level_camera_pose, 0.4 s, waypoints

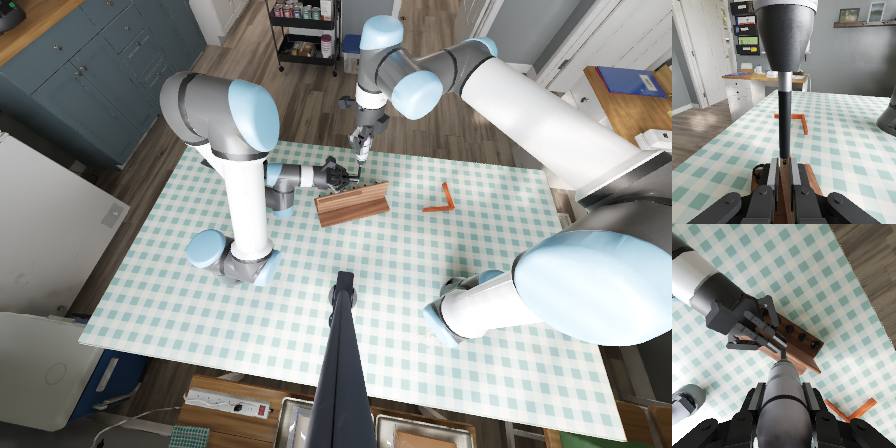R 84 509 500, -1 100 1, 67 0 74, 35. L 58 676 498, 96 25 11, 11 0 -99, 10. Camera 842, 0 91 42, 100 0 0
R521627375499600501567500574035 L514669375596525511511500401010

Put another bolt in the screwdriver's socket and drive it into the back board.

R532642383499600501567500574026 L491666382591541510496533406010
